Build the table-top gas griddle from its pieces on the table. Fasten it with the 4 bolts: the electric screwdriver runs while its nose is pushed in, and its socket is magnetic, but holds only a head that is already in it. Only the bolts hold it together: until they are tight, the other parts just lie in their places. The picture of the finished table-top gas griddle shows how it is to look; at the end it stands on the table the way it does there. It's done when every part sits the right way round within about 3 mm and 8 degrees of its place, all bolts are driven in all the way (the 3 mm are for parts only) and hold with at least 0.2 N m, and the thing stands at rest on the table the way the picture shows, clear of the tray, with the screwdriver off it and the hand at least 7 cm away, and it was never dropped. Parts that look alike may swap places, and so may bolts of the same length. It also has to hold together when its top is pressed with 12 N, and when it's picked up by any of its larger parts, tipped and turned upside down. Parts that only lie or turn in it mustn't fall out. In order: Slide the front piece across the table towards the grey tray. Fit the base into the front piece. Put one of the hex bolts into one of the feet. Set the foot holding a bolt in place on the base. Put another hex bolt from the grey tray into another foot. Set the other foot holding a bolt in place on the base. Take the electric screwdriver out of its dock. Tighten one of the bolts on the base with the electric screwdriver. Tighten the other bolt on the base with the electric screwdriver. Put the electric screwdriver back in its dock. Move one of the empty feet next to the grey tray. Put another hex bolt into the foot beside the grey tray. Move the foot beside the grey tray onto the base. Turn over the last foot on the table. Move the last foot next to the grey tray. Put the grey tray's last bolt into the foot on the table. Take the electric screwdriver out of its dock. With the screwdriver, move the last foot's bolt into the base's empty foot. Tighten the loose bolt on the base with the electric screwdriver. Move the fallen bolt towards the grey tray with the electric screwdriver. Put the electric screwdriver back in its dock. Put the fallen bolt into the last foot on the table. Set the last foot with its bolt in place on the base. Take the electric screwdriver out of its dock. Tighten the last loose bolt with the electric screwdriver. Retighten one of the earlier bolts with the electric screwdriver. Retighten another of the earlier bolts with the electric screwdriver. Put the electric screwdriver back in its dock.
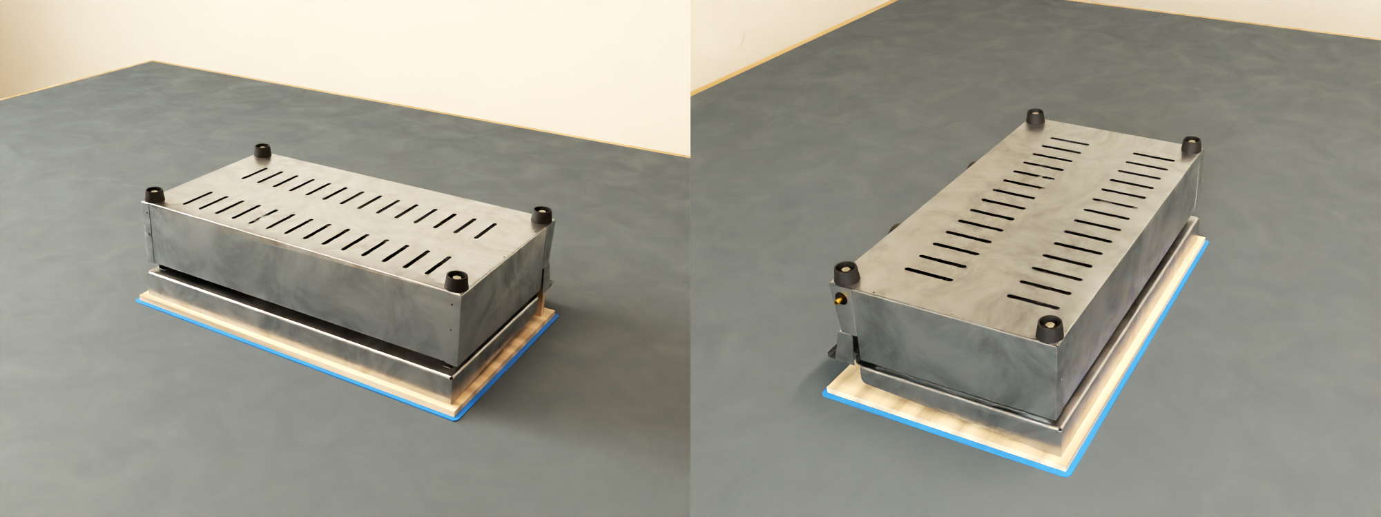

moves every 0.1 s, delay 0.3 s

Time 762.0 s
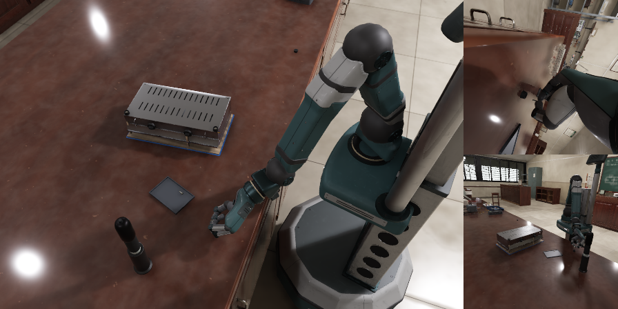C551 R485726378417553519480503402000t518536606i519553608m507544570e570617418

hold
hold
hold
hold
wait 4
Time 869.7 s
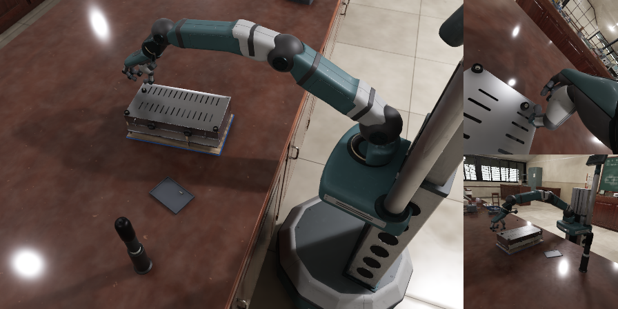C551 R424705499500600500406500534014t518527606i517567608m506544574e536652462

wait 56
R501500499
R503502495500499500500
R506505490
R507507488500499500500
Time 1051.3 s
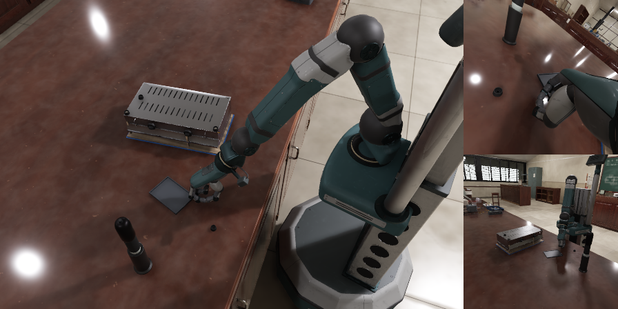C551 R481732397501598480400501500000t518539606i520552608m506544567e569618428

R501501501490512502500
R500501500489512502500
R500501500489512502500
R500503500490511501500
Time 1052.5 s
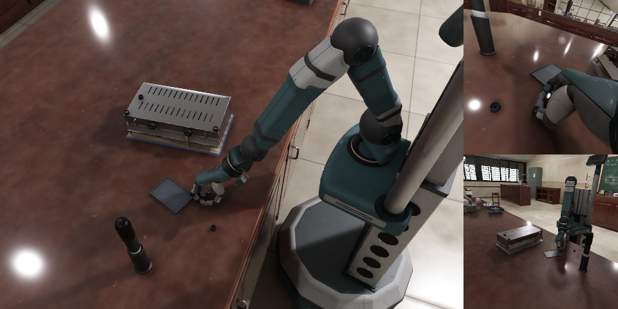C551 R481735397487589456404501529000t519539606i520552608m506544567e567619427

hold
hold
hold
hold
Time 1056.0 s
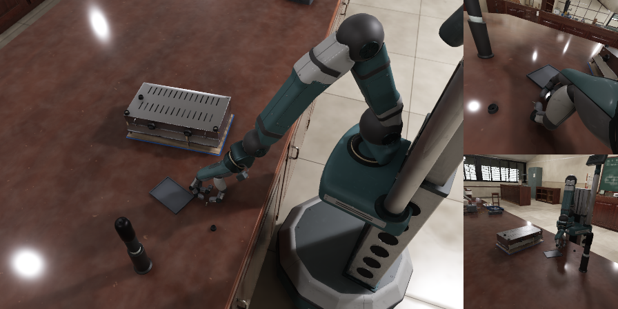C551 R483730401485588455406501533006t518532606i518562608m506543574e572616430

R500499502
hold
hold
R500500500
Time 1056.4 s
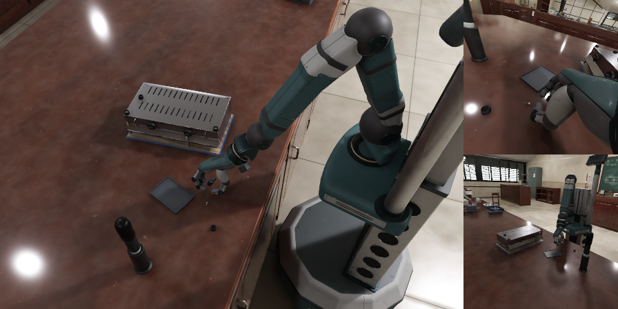C551 R483729403484588455406501535006t518532606i518562608m506543574e574615431

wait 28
R499502497500499500500
R497506493501497500500
R496510490502496499500
R496512488502496499500
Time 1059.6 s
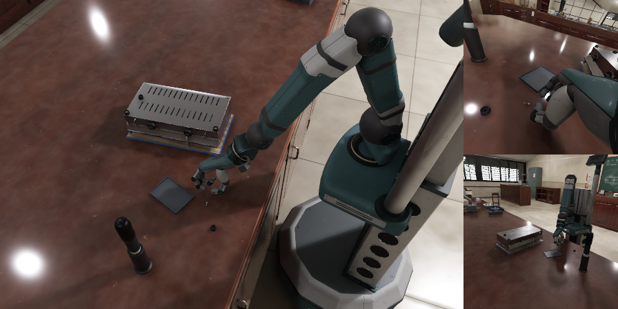C551 R483729403484588456406501534006t518532606i518562608m506543574e574615431

R497511490501497500500
R498509494501498500500
R500506498
hold
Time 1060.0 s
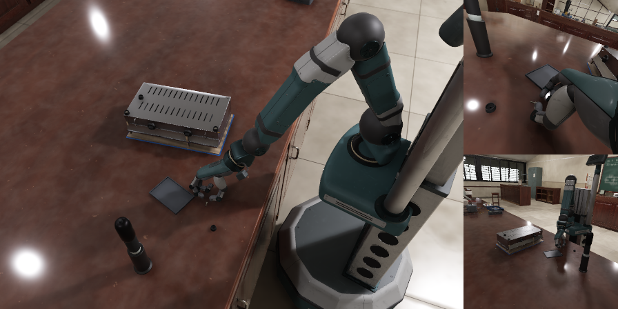C551 R482733398487589457404501530006t518532606i518562608m506543574e569618428

R500501500
hold
R500500500
hold
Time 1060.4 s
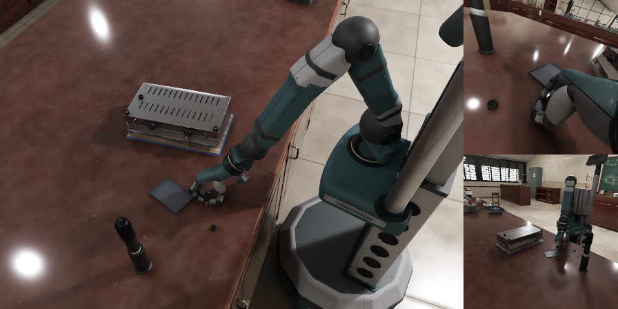C551 R482735398488590457404501529006t518532606i518562608m506543574e567619428

hold
R500501500
hold
R500501500
R500501500
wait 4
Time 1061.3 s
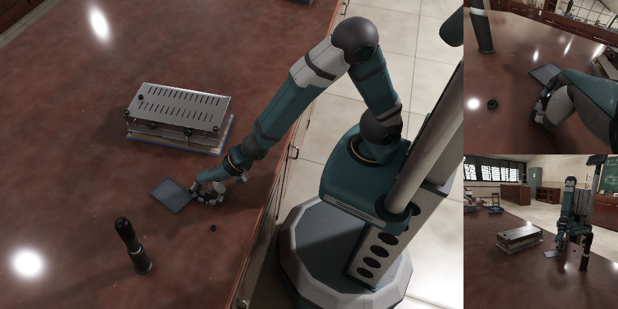C551 R482735398488590457404501529006t518532606i518562608m506543574e567619428

Ri500500501
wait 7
Ri499500500
hold
hold
Rt500502500i500498500
Rt500505500i501495500
hold
Ri501495500
Ri500495500
Ri500495500
Rt499497500i500495500
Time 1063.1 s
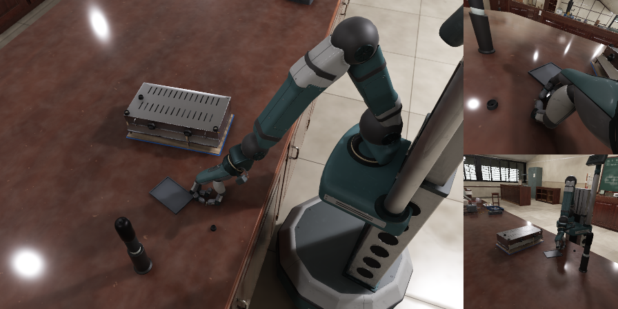C551 R482735398488590457404501529000t518536606i519556608m506543574e567619428

R500502500t500499499i500500499m500500499
Rm500500498
Rt500502500i500500499m500500497
hold
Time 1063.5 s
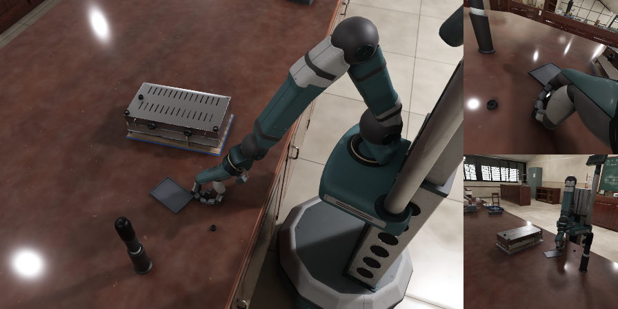C551 R481736398488590457404501529000t518535606i519553608m506543574e567619428

Ri500499500m500500498
hold
hold
hold
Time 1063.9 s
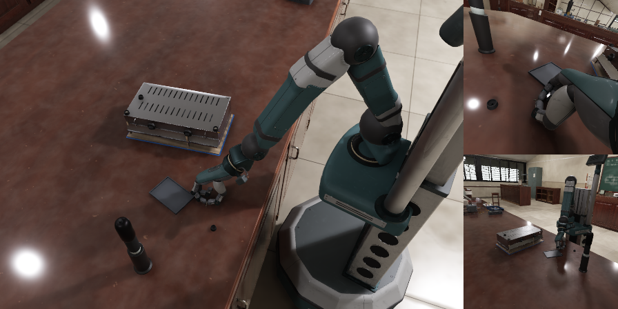C551 R482736398488590457404501529000t518536606i519554607m506543571e567619428

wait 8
R500500500
R500499500
R500498500
R500496500
R500494500
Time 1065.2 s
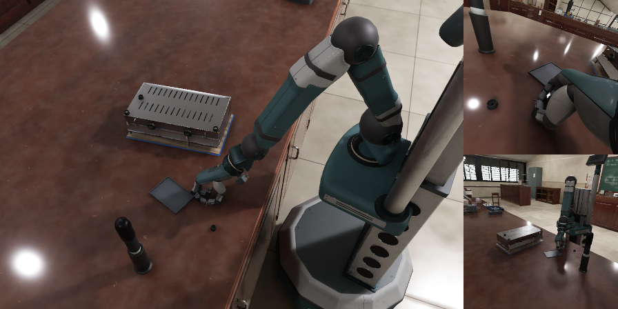C551 R482735398488590457404501529000t518536606i519554607m506543570e567619428

R499492500i500499500
R499493500
R500494500
R500502500i500499500
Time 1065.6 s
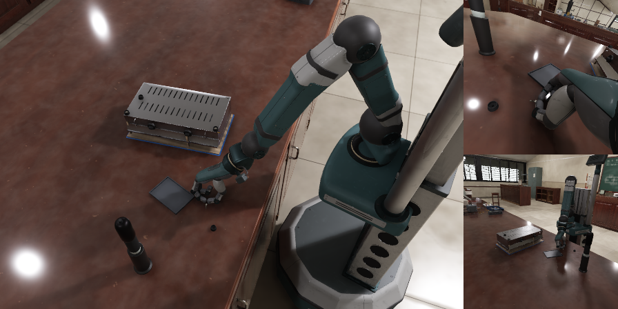C551 R481733398488590457404501529000t518537606i519553607m507543570e569618428

Rt500501500
R500503500
hold
Ri500499500
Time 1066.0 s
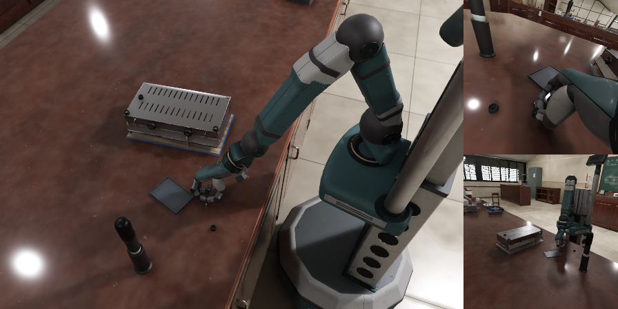C551 R481733398488590457404501529000t518537606i519552607m507543570e569618428

hold
hold
Rt500501500
hold
Ri500499500
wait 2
Rt500501499
hold
Rt500499500i500502500m500500501
Rt500496501i499507500m500500502
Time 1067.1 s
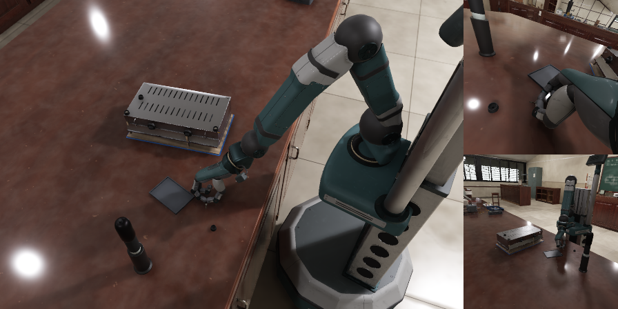C551 R481733398488590457404501529000t518538606i519551608m507543570e569618428

Rt500494502i499510500
Rt500495500m500500502
Rm500500502
Rm500500502
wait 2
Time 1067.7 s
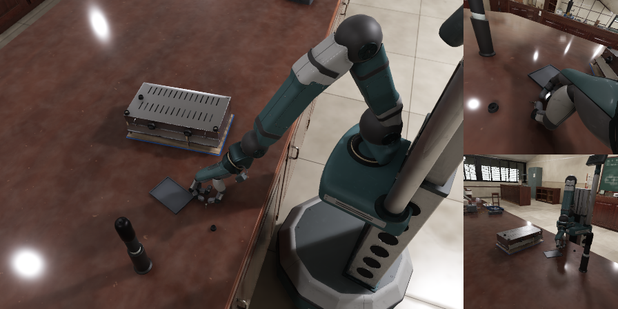C551 R481733398488590457404501529005t518533607i518561608m507543572e569618428

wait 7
R501499501
R503493505500501500500
R504488509500502500500
R505488511499503500500
R505492510
R503496506500501500500
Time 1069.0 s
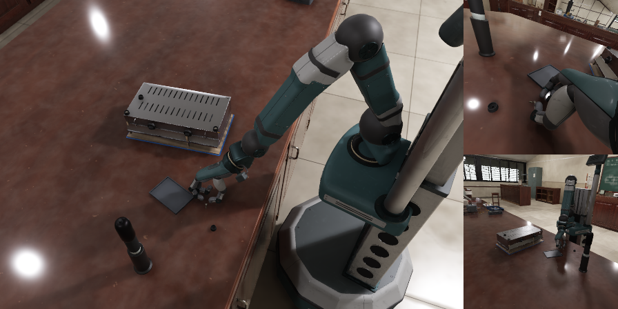C551 R482731400487590457405501530006t518532606i518562608m507543574e571616429

hold
hold
hold
hold
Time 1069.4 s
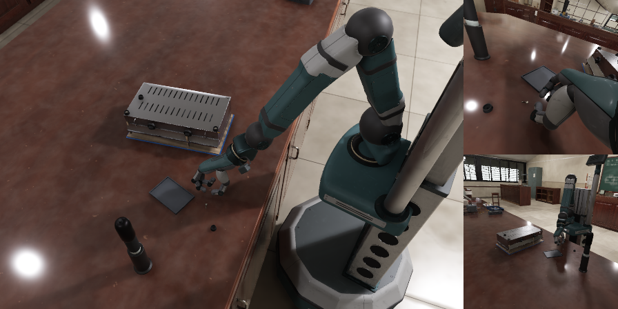C551 R484728402486589457405501532006t518532606i518562608m507543574e574615431

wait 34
R500500499501499500500t500501500i500499500
R499502496504495499500
R498503492507492499500
R497505490509489499500
R496505489510487499500
R496505489510487498500
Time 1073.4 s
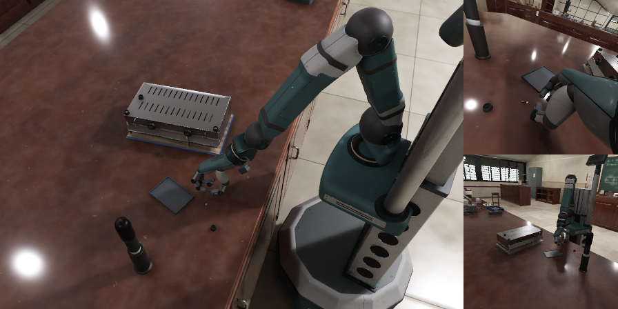C551 R483729401489591460404500528004t518533606i518561608m507543574e573616430

R496505488510487498500
R497505489509488499500
R498507492507490499500
R499509496
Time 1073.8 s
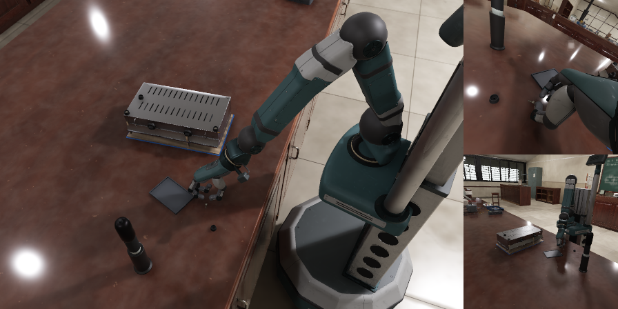C551 R482731398497596472401500510004t518533606i518561608m507543574e570617428

R500509498501498500500
R500505499
hold
hold
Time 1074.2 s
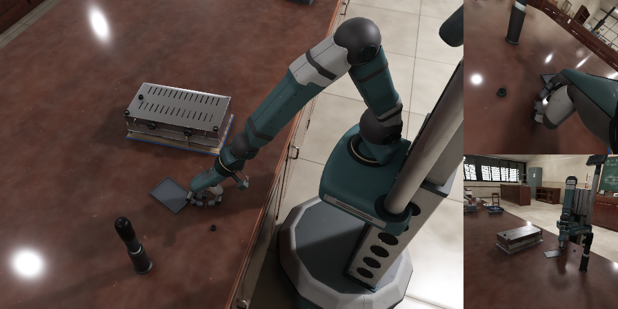C551 R481735395501598480400501498004t518533606i518561608m507543574e567619426

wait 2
R500500500
R500501500
hold
R500501500
R500501500
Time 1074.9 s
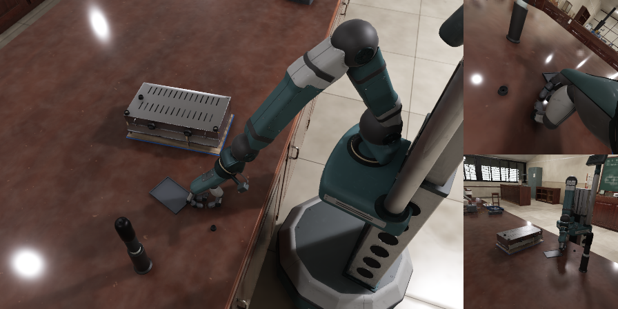C551 R481736395501598480400500498004t518533606i518561608m507543574e566619426

hold
hold
hold
Rt500499500
hold
hold
R500501500t499500501
hold
Ri499501501
hold
hold
R500501501
hold
hold
R500501500t499499501
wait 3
Rt500504500i501495500
hold
Ri501494500
Rt500502500i500495500
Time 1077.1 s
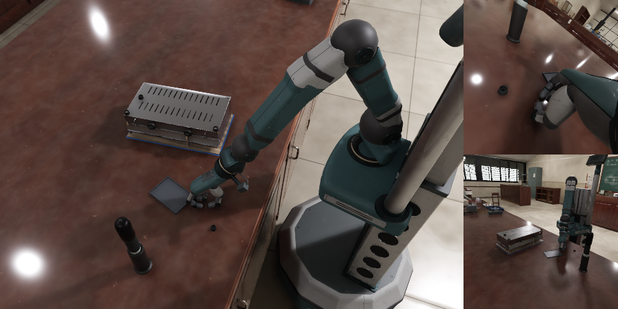C551 R481736395501598480400500498004t518533607i518561608m507543574e566619426

Ri500495500
Rt500502500
Rt500502500
Rt500504500
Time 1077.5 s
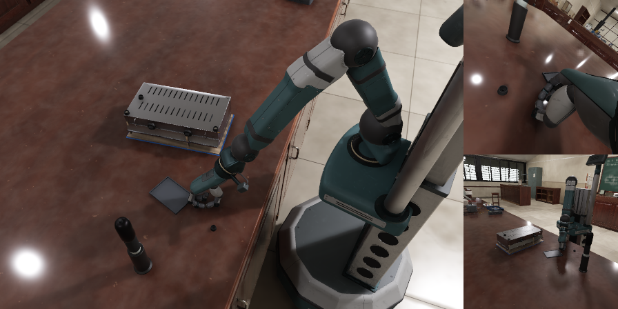C551 R481736395501598480400500498000t518538606i519553608m507543574e566619426

Rt500499500
Rt500501499i500497498m500500499
Ri501496498m500500497
R500500500t500502499m500500497
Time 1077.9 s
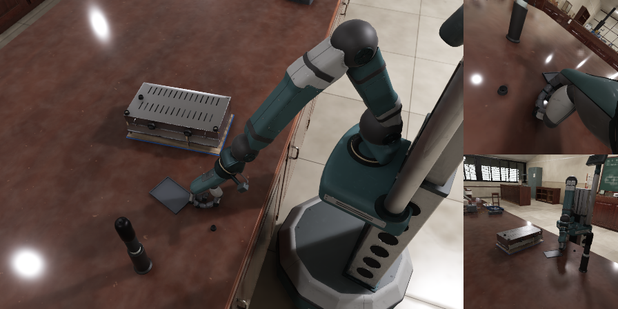C551 R481736395501598480400500498000t518539606i519552608m507543574e566619426

R500499500m500500497
R500497500m500500497
R500495500m500500497
R500492500m500500497
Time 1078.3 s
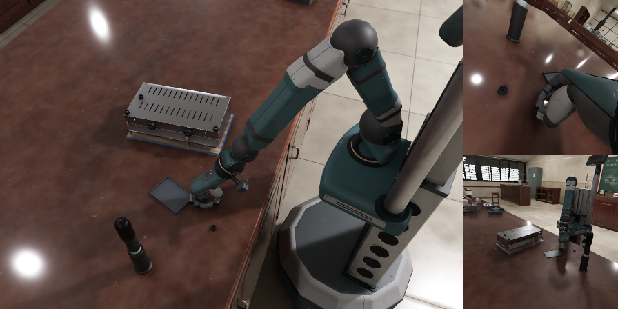C551 R481736395501598480400500498000t518538606i519551608m507543571e566619426

R500491500m500501498
R500490500
R500493500
hold
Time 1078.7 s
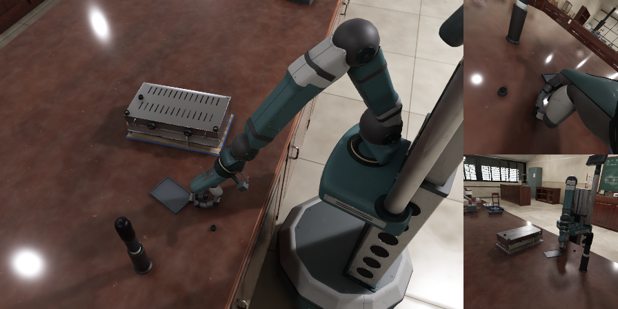C551 R481733395501598480400500498000t518538606i520551608m507543567e568618427

hold
hold
hold
hold
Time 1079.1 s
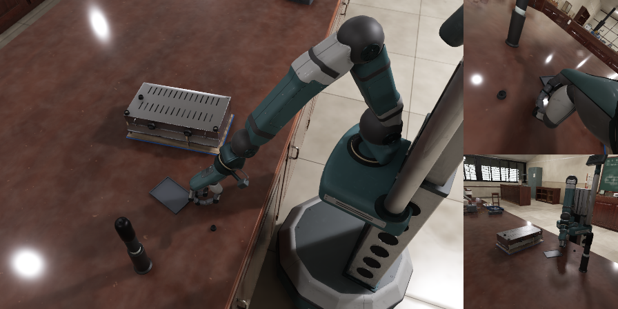C551 R481731395501598480400500498000t518538606i520551608m507544567e569618427

R500500501498502500500
R500500501496505500500
R500501501493509501500
R500501501490511502500
R500501501489512502500
R500501501489512501500t501503499
R500503501490511501500
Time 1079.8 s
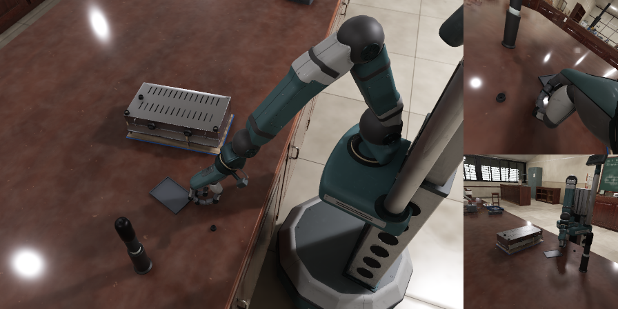C551 R481731395497596471400499509000t518538606i520551608m507544567e569618427

R499505500491509501500
R500508500494506501500
R501510500
R501508500
